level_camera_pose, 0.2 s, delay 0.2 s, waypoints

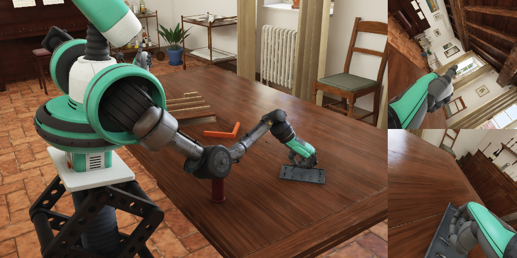R 352 696 1147, 2 100 0, 95 -2 -32, 0, tips 18 41 105, 19 53 107, 7 45 62, -10 43 56, -22 42 51. L -204 413 1794, 90 -25 35, 37 6 -93, 0, tips 67 -95 79, 21 -37 81, 5 -30 70, -11 -29 68, -27 -37 72. Base. Camera 706, -2 41 91, 100 4 0
R588674537502600500595498468000t500500500i500500500m500500500r500500500l500500500 L449603698590475535537506407000t500500500i500500500m500500500r500500500l500500500 B500500500

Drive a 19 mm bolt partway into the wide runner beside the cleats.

R588671538502600500595498468000t502513491i502487491m500500501r500499500l501499501 L454602695591475534537506407000t497500502i501500493m500498494r500498497l500500497
